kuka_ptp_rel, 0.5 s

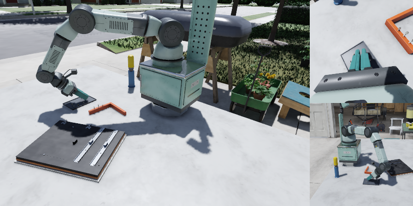R joints 42 76 -8 70 -8 77 -18, 253 -385 31, -65 29 -70, 40 92 0, 6. Camera 778 489 527, -70 -53 -48, -61 79 3

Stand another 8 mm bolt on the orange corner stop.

PTP_REL {A1 -1.36, A2 -11.25, A3 -0.99, A4 13.17, A5 4.13, A6 -8.99, A7 7.69}
GRIP(6.7)
